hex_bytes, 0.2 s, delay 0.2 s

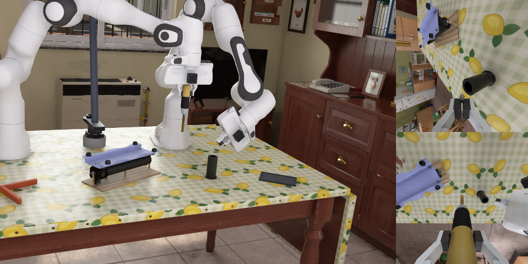R -12 367 1852, 0 100 0, 90 0 44, 31. L 142 558 1884, -68 63 -38, 44 76 48, 2. Camera 699, 2 27 96, 100 -9 0

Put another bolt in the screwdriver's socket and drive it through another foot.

800800800800800800FF88967848D88CD886565F70
